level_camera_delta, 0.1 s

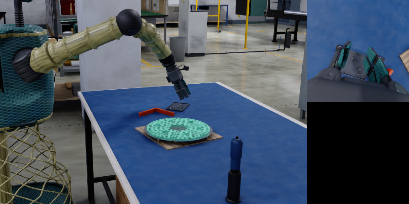R 173 565 2138, 45 88 -13, -27 0 -96, 46. Base. Camera 646, 0 27 96, 100 0 0

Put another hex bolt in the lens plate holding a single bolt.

R500516509501492499496 B500500500
